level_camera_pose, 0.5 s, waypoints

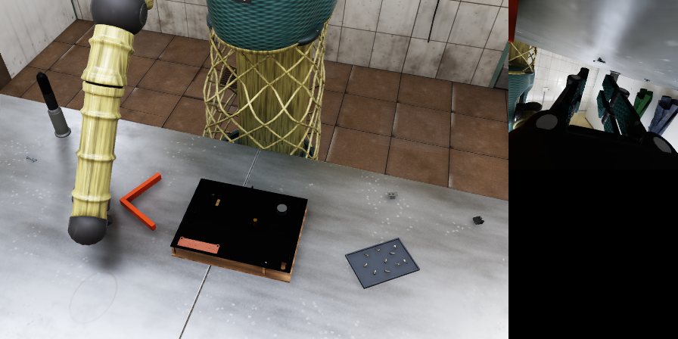R -428 952 883, -21 26 94, -98 0 -21, 27. Base. Camera 1762, 0 73 69, 100 0 0
R393738471479526594402500479027 B500500500

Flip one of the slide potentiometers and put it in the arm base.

R393741472480526594402500479027
